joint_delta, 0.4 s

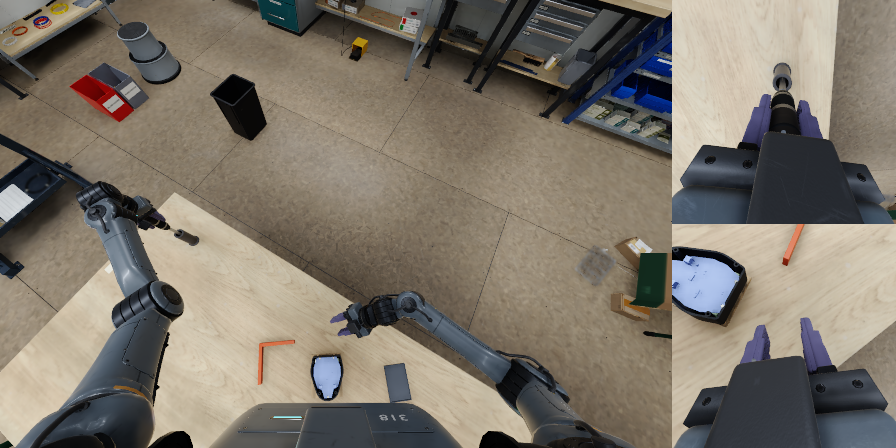R joints 0 32 -52 96 -53 -17 -26, 168 -8 105, -23 68 -69, 81 53 25, 40. L joints 31 23 33 54 1 -86 2, 514 643 230, 8 7 -99, 68 -74 0, 31. Torso joints 622. Base. Head 0 69. Camera 216 0 969, 36 0 -93, 0 -100 0

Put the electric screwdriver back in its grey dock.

R500499500499500500500500 L518510493389500594500469
